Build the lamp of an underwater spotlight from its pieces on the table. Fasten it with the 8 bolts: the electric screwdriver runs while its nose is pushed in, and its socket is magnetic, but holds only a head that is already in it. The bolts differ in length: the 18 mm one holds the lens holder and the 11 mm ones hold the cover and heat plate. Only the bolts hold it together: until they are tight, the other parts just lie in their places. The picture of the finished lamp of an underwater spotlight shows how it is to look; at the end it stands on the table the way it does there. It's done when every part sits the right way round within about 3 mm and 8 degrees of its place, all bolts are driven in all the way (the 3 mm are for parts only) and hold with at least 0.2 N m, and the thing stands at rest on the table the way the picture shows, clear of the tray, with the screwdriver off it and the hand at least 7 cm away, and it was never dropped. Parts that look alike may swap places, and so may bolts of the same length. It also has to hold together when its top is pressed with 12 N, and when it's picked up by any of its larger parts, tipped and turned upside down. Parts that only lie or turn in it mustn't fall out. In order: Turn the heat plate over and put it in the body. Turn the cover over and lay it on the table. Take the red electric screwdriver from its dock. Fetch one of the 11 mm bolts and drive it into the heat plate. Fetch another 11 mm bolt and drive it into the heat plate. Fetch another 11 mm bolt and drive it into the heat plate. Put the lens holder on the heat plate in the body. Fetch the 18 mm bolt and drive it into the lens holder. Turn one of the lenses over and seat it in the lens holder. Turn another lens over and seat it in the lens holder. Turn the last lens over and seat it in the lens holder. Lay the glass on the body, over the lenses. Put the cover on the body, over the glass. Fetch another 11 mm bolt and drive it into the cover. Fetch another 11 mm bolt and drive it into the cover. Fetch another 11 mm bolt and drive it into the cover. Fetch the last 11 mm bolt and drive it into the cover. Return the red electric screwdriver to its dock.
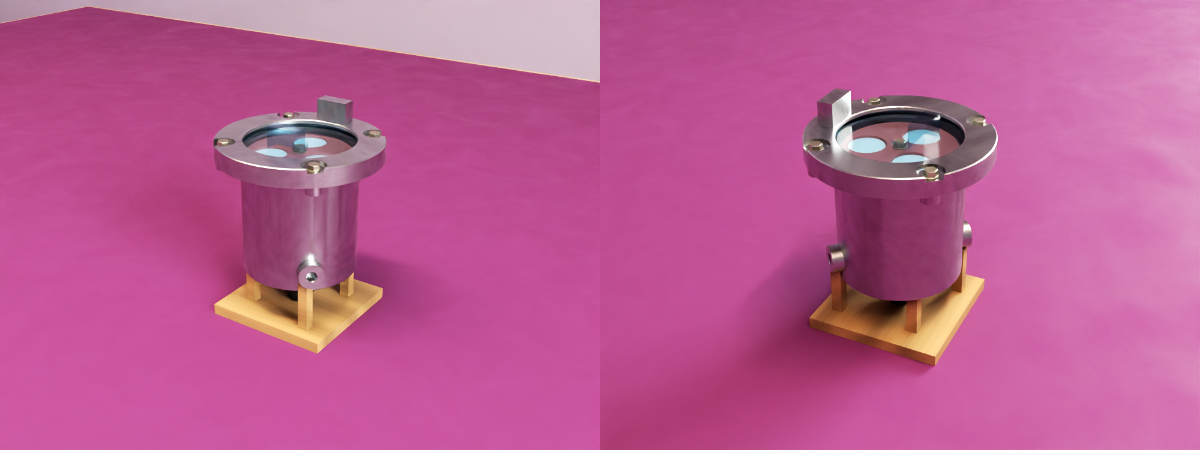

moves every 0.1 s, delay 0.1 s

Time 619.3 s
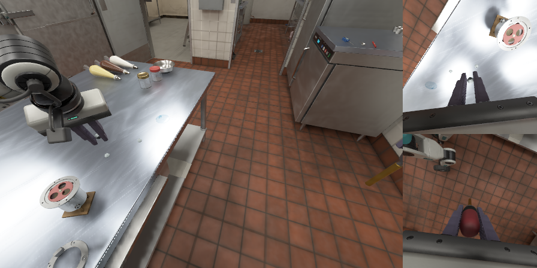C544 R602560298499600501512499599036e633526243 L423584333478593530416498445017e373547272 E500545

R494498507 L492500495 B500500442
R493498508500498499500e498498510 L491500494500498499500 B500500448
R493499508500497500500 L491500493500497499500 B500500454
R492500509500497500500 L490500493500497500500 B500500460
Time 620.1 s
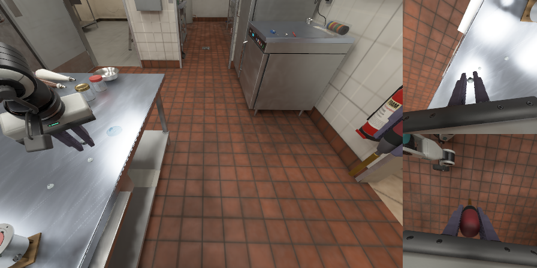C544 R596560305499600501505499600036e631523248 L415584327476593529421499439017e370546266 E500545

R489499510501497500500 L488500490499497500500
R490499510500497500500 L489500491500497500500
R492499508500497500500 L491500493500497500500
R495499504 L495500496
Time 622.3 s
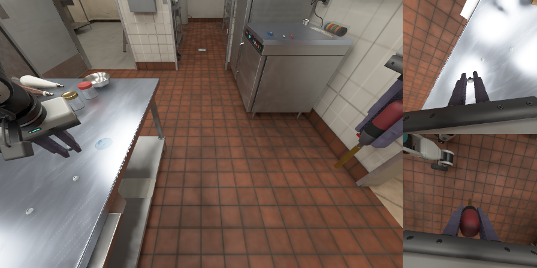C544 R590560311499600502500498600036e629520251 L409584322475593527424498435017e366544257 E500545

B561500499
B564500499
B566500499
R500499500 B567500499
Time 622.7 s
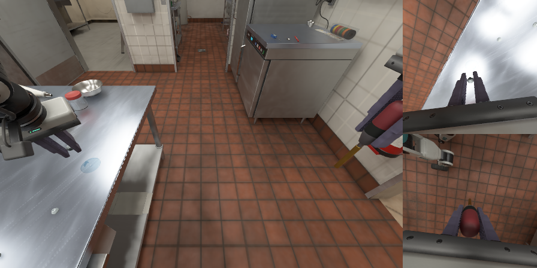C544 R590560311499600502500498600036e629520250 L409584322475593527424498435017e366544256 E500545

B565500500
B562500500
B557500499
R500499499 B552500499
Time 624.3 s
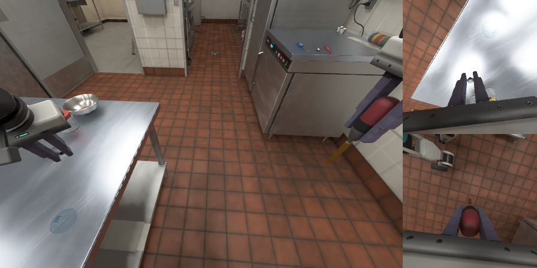C544 R586560315498600502495498600036e628518255 L404584318473593526427498432017e364543257 E500545

R488499510500497500500 L489500489500497500500 B500500554
R488499509500497500500 L489500489500497500500 B500500560
R489499508501497500500 L490500490500497500500 B500500565
R491499507500498500500 L491500491499497500500 B500500570
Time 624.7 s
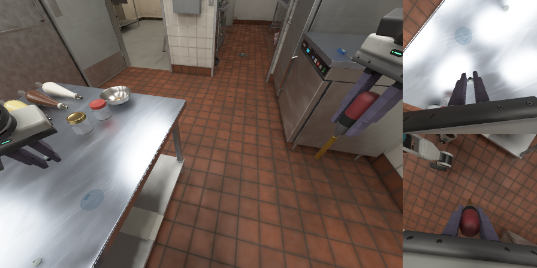C544 R581560319498600502490498599036e625516259 L399584313472593525430498428017e362540251 E500545

R492499506500498500500 L493500492 B500500574
R493499505 L494500493500498500500 B500500576
R495499504501498499500 L495500494 B500500578
R496499503 L496500495500499500500 B500500580
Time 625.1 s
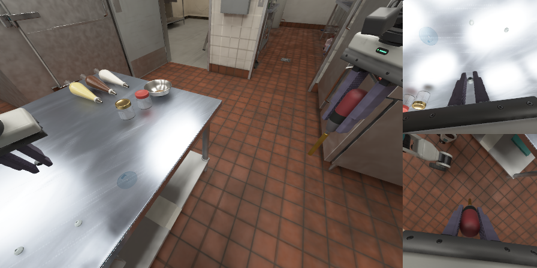C544 R578560322498600502487498599036e623515262 L396584310471593523433498426017e361538247 E500545

R496499502500499500500 L496500496500499500500 B500500581
R497499501 B500500580
B500500579
R501499499 L501500501 B500500577
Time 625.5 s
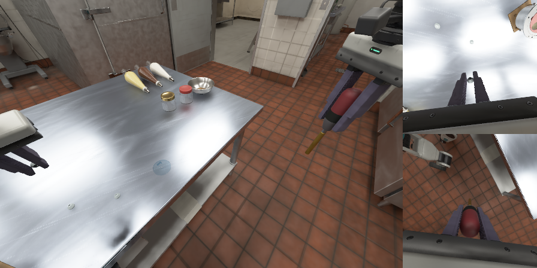C544 R576560323499600502486498599036e622514264 L395584309471593523434498425017e361537244 E500545

R503498498 L502500502 B500500574
R504498497501501500500 L503500504500501500500 B500500570
R506499496500502500500 L505500505500502500500 B500500566
R507499495500502500500 L506500506500502500500 B500500560
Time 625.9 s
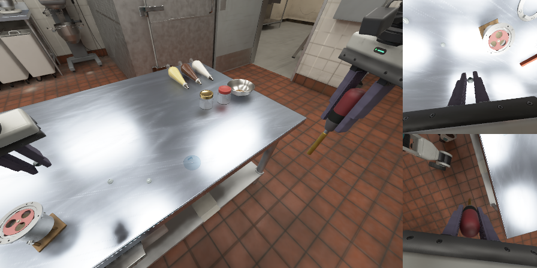C544 R578560322499600502487498599036e623514263 L396584310472593524433498426017e361538245 E500545

R508499494500502500500 L506500507500502500500 B500500554
R509499493500502500500 L508499508500502500500 B500500548
R509499492500503500500 L509499509500502500500 B500500542
R510499491500503500500 L509500510500503500500 B500500534
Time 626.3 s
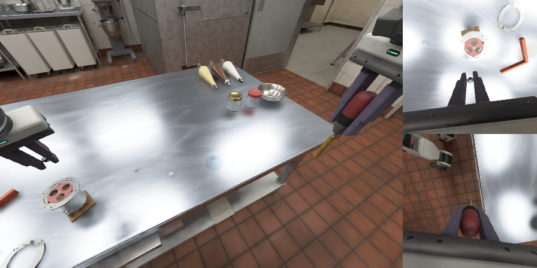C544 R581560319499600502490498599036e624516262 L399584314473593525430498428017e362540249 E500545

R511499491500503501500 L510500510500503500500 B500500526
R512499490500503501500 L512500511500503501500 B500500518
R513499489500504500500 L513500512500504501500 B500500510
R512499489500504500500 L513500512500504500500
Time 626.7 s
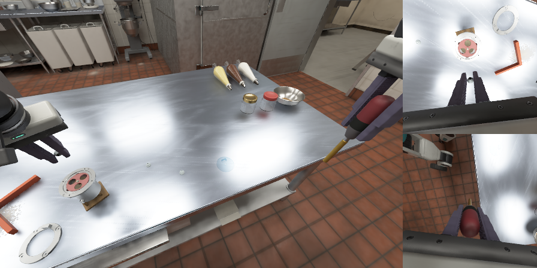C544 R586560315498600502495498600036e627518258 L404584318473593525427498432017e364542254 E500545

R510499490500503500500 L511500510500503500500
R508499493 L508500507500502500500
R504499496499501500500 L504500503
R501499498 L501500501
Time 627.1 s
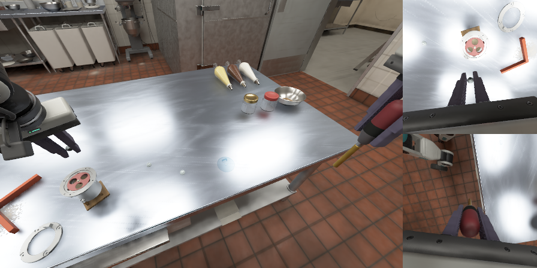C544 R590560311498600502499498600036e629520254 L408584322474593526424498435017e366544260 E500545

hold
hold
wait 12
E509500
E530500
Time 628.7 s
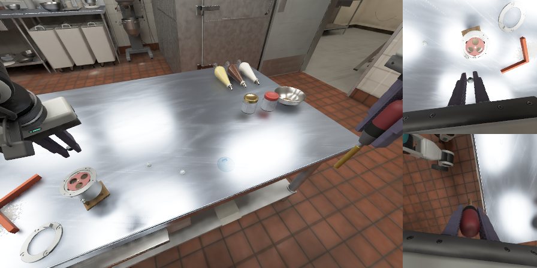C544 R591560311498600502500498600036e629520254 L409584322474593527424498435017e366545261 E500545

E555500
E569500
E560500
hold
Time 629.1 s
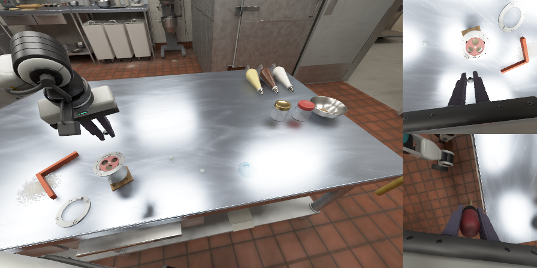C544 R605560288499600502522498598036e630520224 L431584340481593532412498453017e376545289 E513545

hold
hold
hold
hold
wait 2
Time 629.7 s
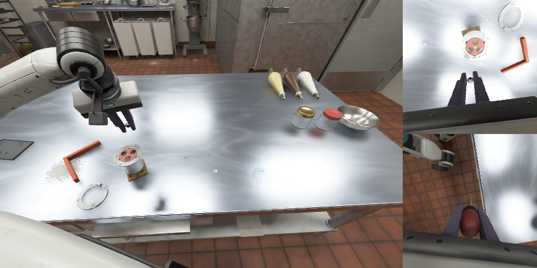C544 R610560278499600502530498595036e629520212 L440584345484593533408498462017e381545300 E518545

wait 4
L498502499
L493507497
L484514495
L474521493
L466524491
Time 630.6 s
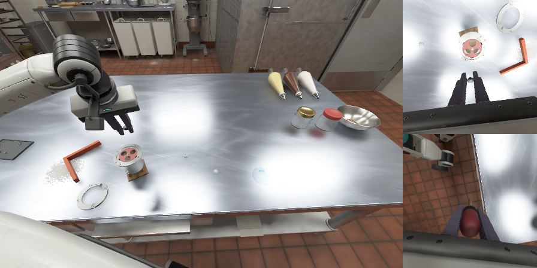C544 R610560278499600502530498595036e629520212 L437587344484593533408498462017e377544296 E518545

L462523489500499500500
L461523489
L463527491
L467532491
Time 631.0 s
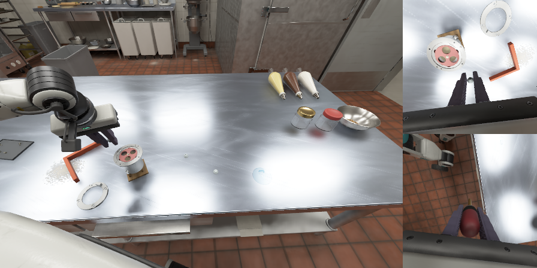C544 R610560278499600502530498595036e629520212 L421598340483593533408497461017e366536277 E518545

L473536492
L479536493500499499500
L485532495
L491525498500500500500
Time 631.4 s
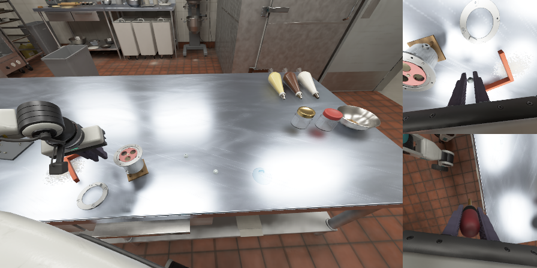C544 R610560278499600502530498595036e629520212 L408613337483593533408498460017e363528266 E518545

L496516499
L500509499
L501505500
L501503500
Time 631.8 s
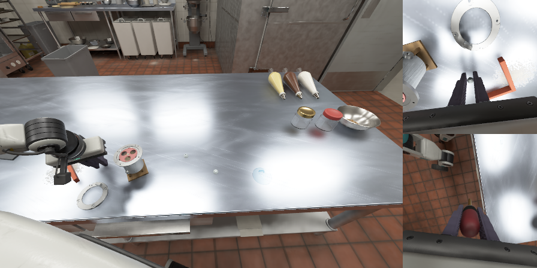C544 R610560278499600502530498595036e629520212 L406621336484593533408498461017e363528267 E518545

hold
hold
L499500500
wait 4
L500500500500500500514
L500500500500500500507
hold
hold
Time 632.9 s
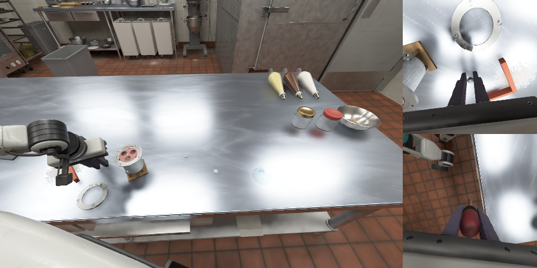C544 R610560278499600502530498595036e629520212 L406622336483593533408498460017e363528267 E518545

hold
hold
hold
hold
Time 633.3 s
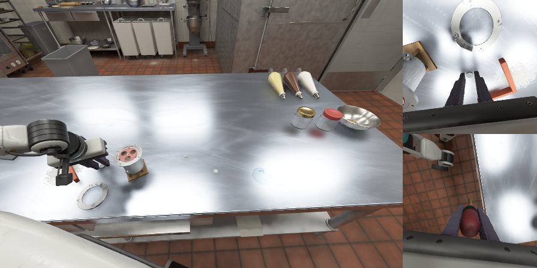C544 R610560278499600502530498595036e629520212 L406622336483593533408498460024e363529267 E518545

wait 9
L500498500
L500495500
L500493500
L500492499
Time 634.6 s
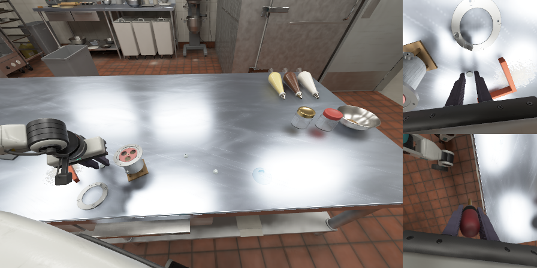C544 R610560278499600502530498595036e629520212 L406621336483593533408498460024e363528267 E518545

L500494500
hold
hold
L500500500
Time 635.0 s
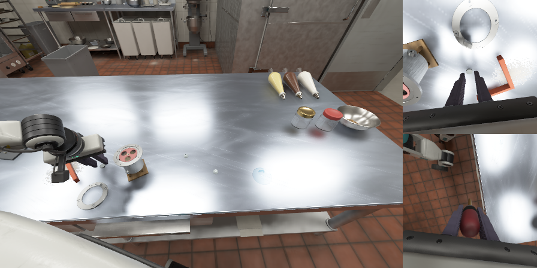C544 R610560278499600502530498595036e629520212 L406619336483593533408498461024e363527266 E518545

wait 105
L500497500
L500491499
L500487499499499499503
L500487499496498498500
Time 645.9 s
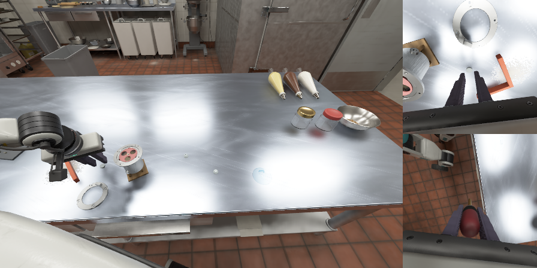C544 R610560278499600502530498595036e629520212 L406616336484593533408498460024e363527265 E518545

L501490499492496496500
L501496499486493492500
L500500499483492491500
L501502498484492491500
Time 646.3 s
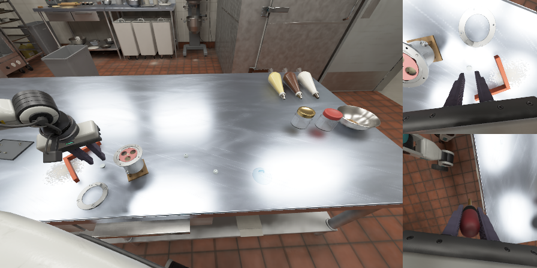C544 R610560278499600502530498595036e629520212 L406613336490598516412499453027e363528267 E518545

L502503498487493493500
L501508499492496496500
L500513500496498499500
L500514500
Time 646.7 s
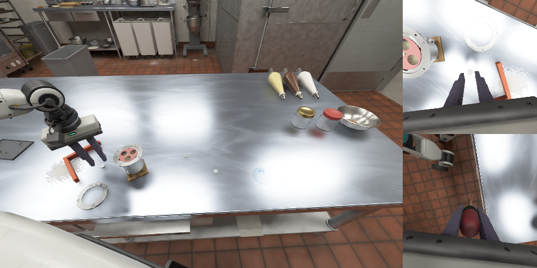C544 R610560278499600502530498595036e629520212 L407615335498600499416498446027e365533273 E518545

L500510500500500500500
hold
L499501500
hold
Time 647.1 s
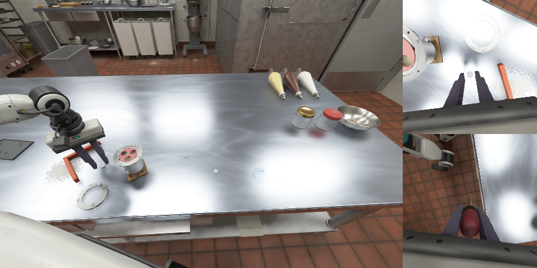C544 R610560278499600502530498595036e629520212 L407619335498600498416497446027e365534274 E518545

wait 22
L500503499
L500507499
L500508499
L499506500
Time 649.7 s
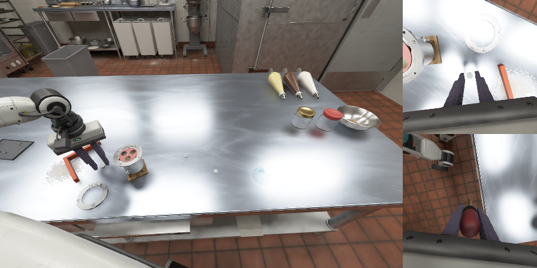C544 R610560278499600502530498595036e629520212 L407621335498600498416497446027e365534274 E518545

L499503500
hold
L500500499500500500497
L500500500500500500496
L500500500500500500508
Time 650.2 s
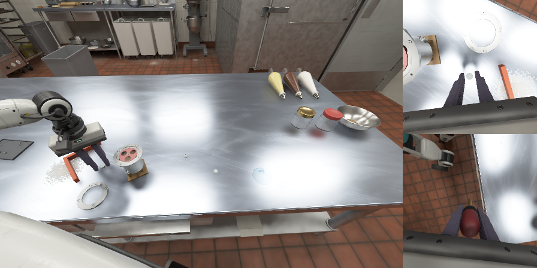C544 R610560278499600502530498595036e629520212 L407622335498600498416497446027e365535274 E518545

L500500500500500500497
hold
hold
hold
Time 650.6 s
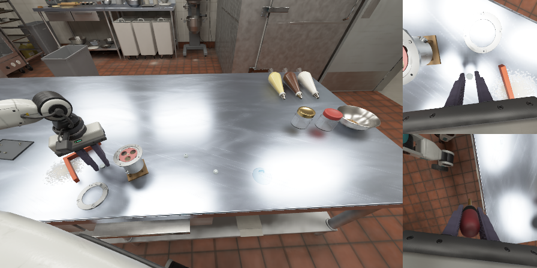C544 R610560278499600502530498595036e629520212 L407622335498600498416497446021e365535274 E518545

L500500500500500500497
hold
L500500500500500500497
hold
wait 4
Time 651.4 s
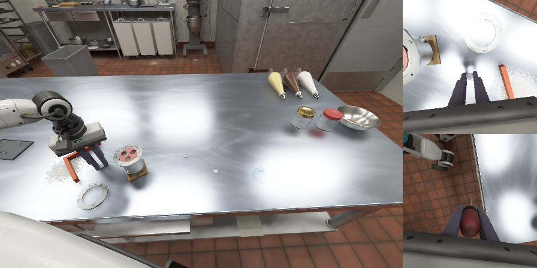C544 R610560278499600502530498595036e629520212 L407622335498600498416497446017e365535274 E518545

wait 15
L500494500
L501485500
L504474499
L507465498
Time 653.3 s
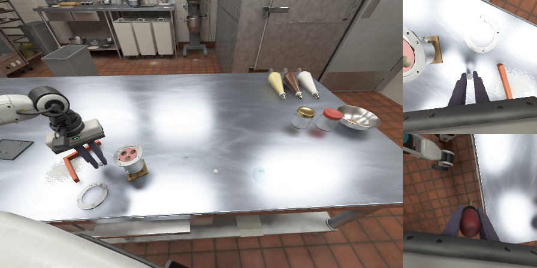C544 R610560278499600502530498595036e629520212 L407617335498600498416497446017e365534274 E518545

L510460498
L512458498499501500500
L517458496
L524460494500501500500
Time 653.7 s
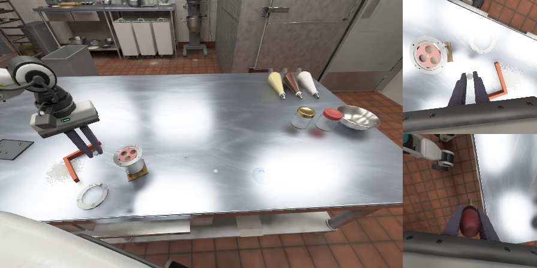C544 R610560278499600502530498595036e629520212 L412599334498600498416497447017e365533273 E518545

L530470493500502500500
L535482492499503500500
L539496492e514513528
L541508492500502500500
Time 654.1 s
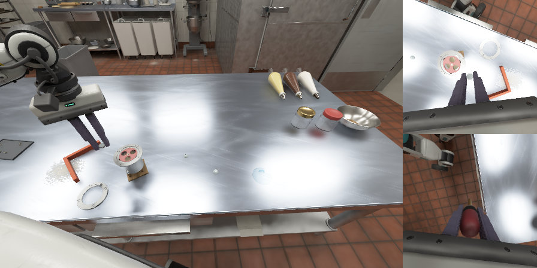C544 R610560278499600502530498595036e629521212 L426588330498600498414497449017e368538282 E518545

L534518493500502500500
L524522495
L513518497e503504505
L505512498
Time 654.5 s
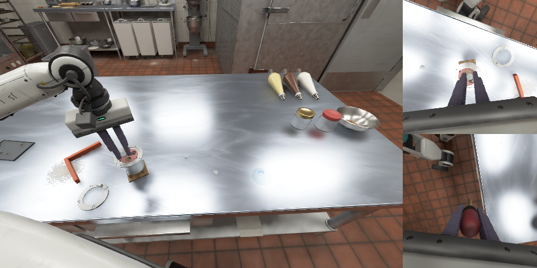C544 R610561278499600502530498595036e629521211 L439597327497600498413497451017e375545291 E518545

L501507500
L499506500
hold
L500501500
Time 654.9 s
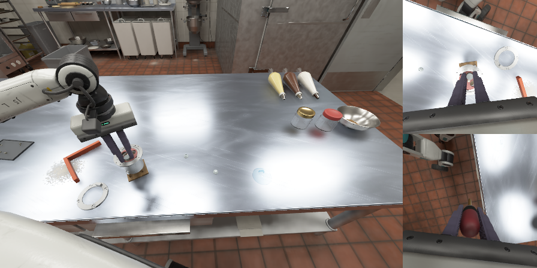C544 R610560278499600502530498595036e629520212 L440599327498600498413497451017e374544291 E518545

hold
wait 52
L500501500500501500500
L500502500
hold
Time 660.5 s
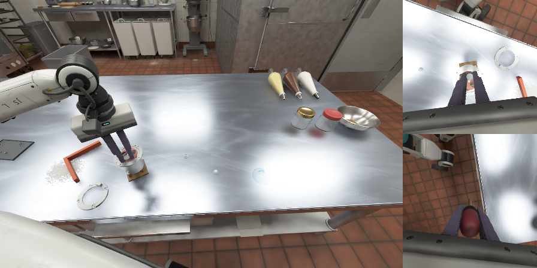C544 R610560278499600502530498595036e629520212 L440599327498600498413497451017e374545291 E518545

hold
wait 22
L499500500500500500506
hold
L500500500
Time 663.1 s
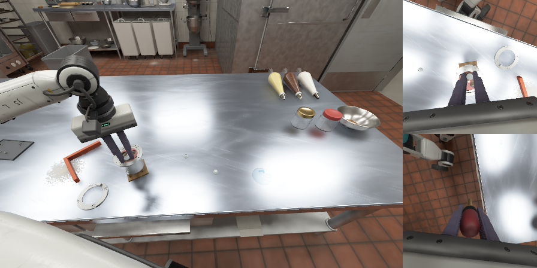C544 R610560278499600502530498595036e629520212 L440600327498600498413497451019e374545291 E518545

hold
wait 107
L500499500
L500493500
L503485501499499499504
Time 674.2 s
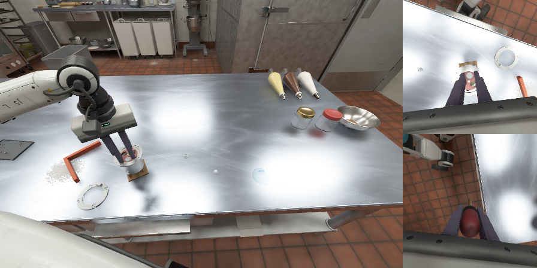C544 R610560278499600502530498595036e629520212 L440600327498600498413497451023e374545291 E518545

L512478504494497493500
L523476508488495487500
L531479511483494484500
L535484513481493482500
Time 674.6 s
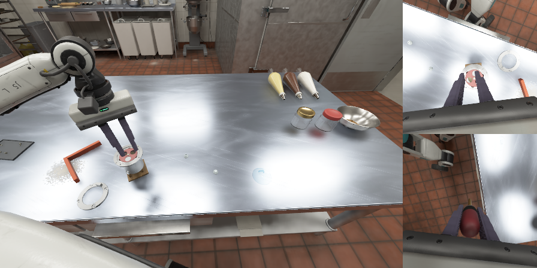C544 R610560278499600502530498595036e629520212 L445591329508599489415501448027e377545295 E518545

L537488514480493481500
L537492514479493481500
L537499514478493482500
L536506515478493483500
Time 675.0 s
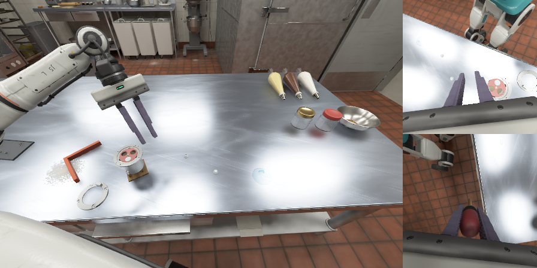C544 R610560278499600502530498595036e629520212 L461585335537585461422506438027e388551305 E518545

L533518514480494485500
L530528513483495487500
L524535512486496489500
L519538510490498492500
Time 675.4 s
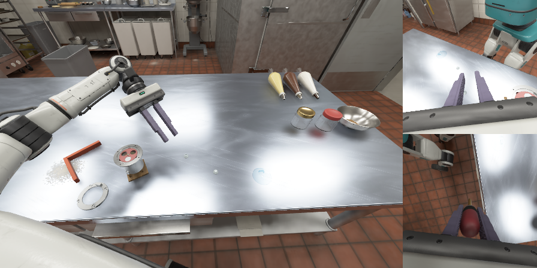C544 R610560278499600502530498595036e629520212 L476592341558558442429502430027e401561312 E518545

L515539509493498495500
L512538507494498496500
L509533504496499497500
L506527503498500499500
